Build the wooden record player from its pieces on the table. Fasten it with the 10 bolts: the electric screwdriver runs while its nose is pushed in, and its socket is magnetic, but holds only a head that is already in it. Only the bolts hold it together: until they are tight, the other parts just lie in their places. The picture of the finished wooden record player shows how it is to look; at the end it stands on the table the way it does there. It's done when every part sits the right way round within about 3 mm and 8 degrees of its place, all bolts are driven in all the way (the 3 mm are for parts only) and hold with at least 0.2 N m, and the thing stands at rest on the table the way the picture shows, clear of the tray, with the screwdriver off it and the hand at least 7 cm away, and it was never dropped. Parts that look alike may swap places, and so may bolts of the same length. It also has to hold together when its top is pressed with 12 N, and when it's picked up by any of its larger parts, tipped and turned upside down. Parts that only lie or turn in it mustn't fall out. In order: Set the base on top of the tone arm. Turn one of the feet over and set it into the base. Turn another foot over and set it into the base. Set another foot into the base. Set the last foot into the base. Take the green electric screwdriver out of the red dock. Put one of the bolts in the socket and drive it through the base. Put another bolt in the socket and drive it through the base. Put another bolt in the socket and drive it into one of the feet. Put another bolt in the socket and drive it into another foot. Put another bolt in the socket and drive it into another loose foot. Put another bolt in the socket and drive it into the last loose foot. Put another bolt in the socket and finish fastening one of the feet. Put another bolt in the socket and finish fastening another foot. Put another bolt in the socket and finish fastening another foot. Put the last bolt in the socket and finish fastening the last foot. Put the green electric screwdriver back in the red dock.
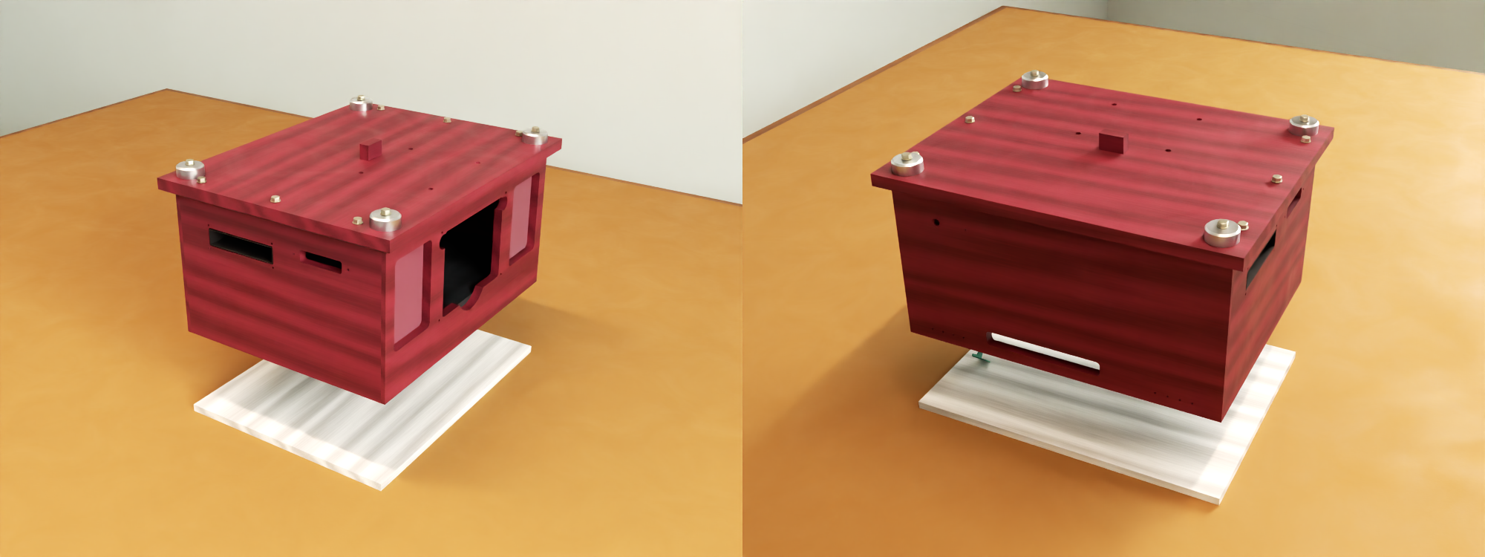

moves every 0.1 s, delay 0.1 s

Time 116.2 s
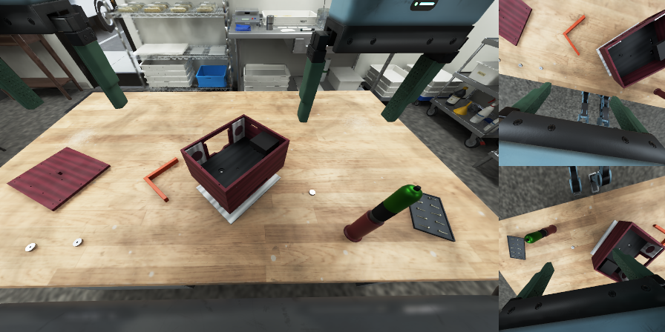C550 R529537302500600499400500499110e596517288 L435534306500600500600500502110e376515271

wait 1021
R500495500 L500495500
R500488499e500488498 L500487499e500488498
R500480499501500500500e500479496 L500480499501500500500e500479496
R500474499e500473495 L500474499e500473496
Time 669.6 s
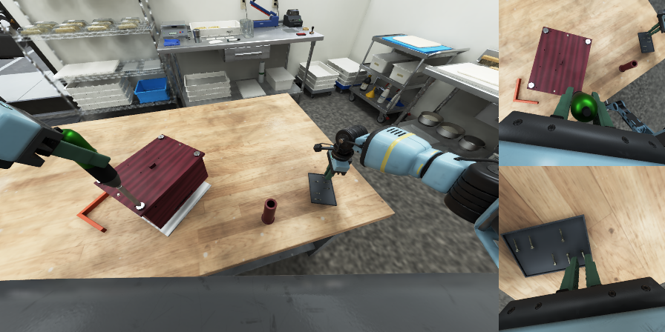C550 R578647358499600500512500599013e604568289 L428558303521590538587500451033e359556260

hold
hold
hold
R500501500
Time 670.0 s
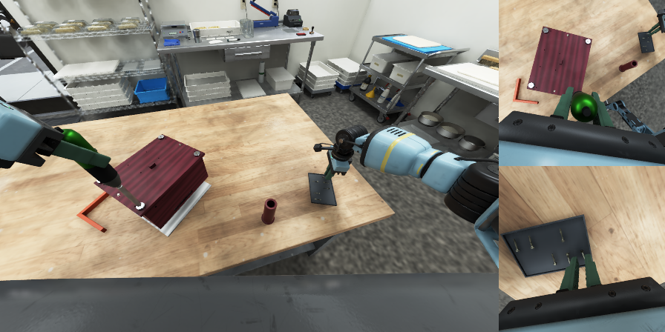C550 R578647358499600500512500599013e604568289 L428558303521590538587500451033e359556260

R500503500
R500505501
R499505501
R499504501
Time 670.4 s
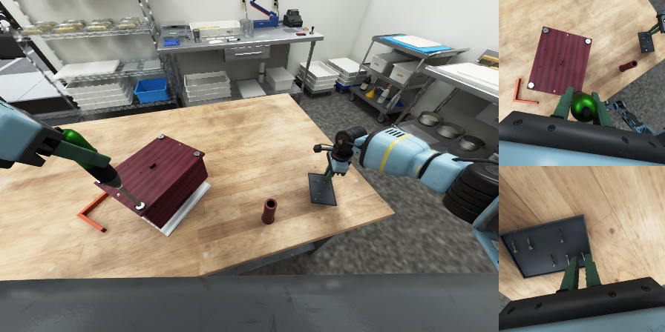C550 R578649358499600500512500599013e604568290 L428558303521590538587500451033e359556260

R500503500
R501502500
R501502500
hold
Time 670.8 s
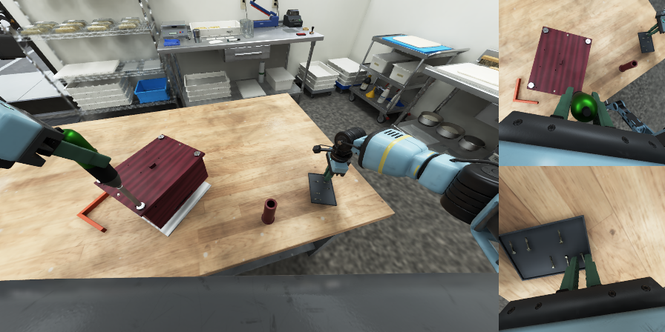C550 R578649358499600500512500599013e603569290 L428558303522590538587500451033e359556260

L501504500
hold
R500501499
hold
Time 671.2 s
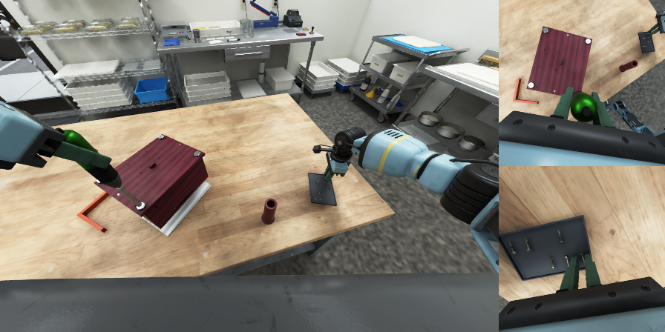C550 R578649358499600500512500599013e603569290 L428558303521590538587500451033e359556260

hold
R500501498
hold
hold
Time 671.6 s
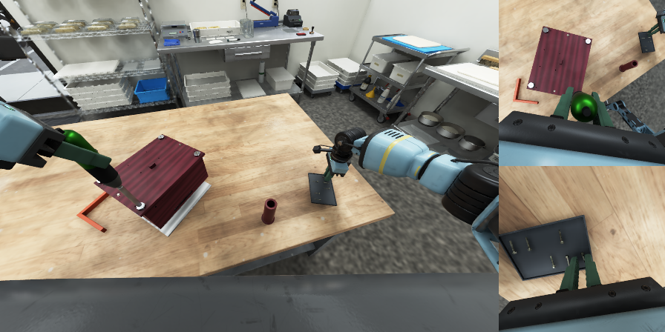C550 R578650358499600500512500599013e604569289 L428558303521590538587500451033e359556260

R500500500
R500501500
L500504500
R499501500
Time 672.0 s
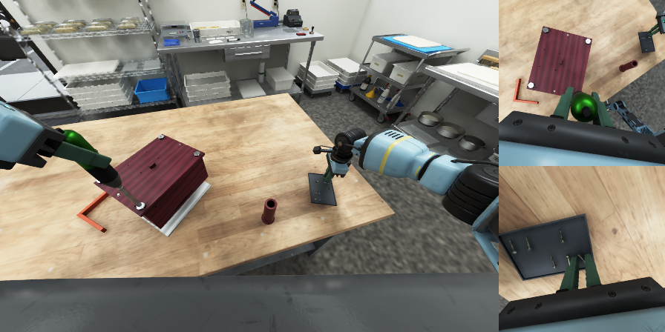C550 R579650357499600500512500599013e604569289 L428558303521590538587500451033e359556260

R499501500
hold
hold
hold
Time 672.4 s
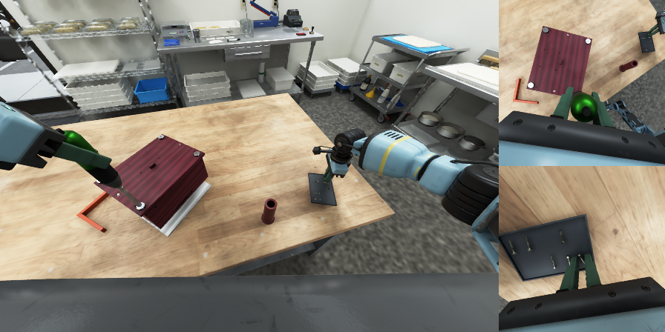C550 R578650357499600500512500599013e604569289 L428559303521590538587500451033e359556260

Re500513496 L500504501
hold
R501502499
R501501501500500500495 L500503500
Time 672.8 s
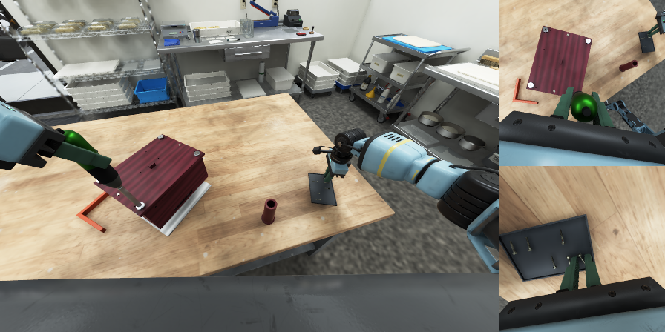C550 R578650357499600500512500599013e604572288 L428558303521590538587500451033e359556260

hold
hold
hold
hold
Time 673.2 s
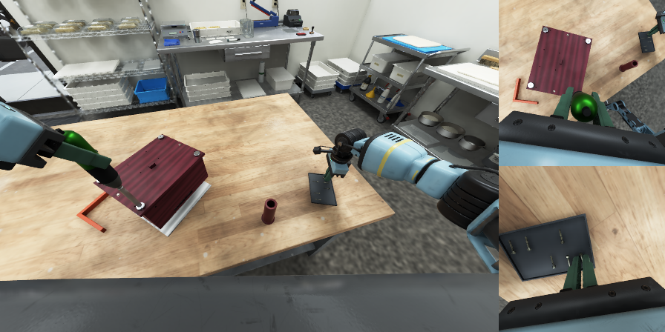C550 R578650357499600500512500599005e604572288 L428559303521590538587500451033e359556260

R499500500 L500504500
R498499500
R497499500
R497499501
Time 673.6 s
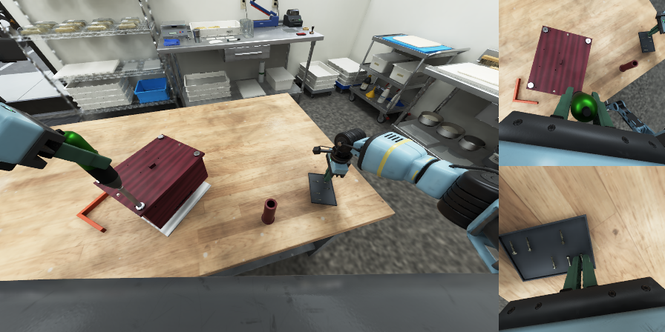C550 R578650357499600500513501599005e604572288 L428559303521590538587500451033e359556259

R497500501
R498500501
R499501501
hold
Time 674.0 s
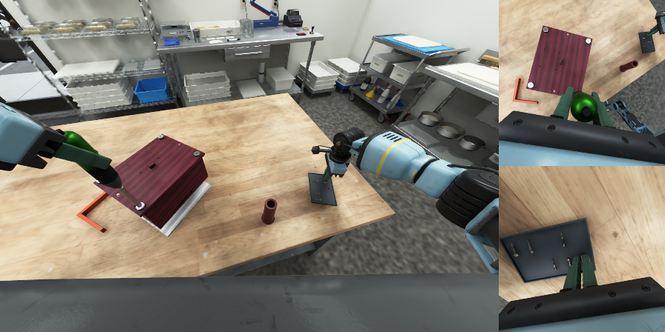C550 R577650357499600500512501599005e603572288 L428559303521590538588500452033e359556259

R500501500 L501504500
R500501500500500500495
hold
hold
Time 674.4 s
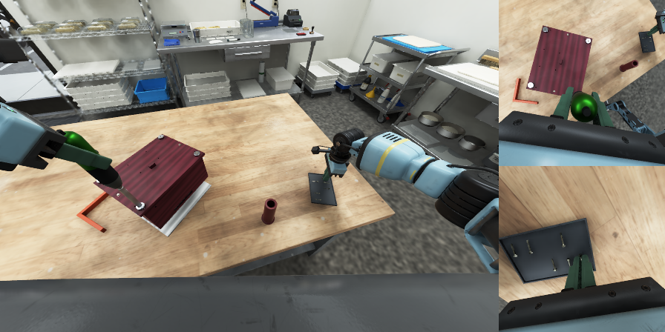C550 R577650357499600500512500599002e603572289 L428559303521590538587500451033e359556260

hold
hold
hold
hold
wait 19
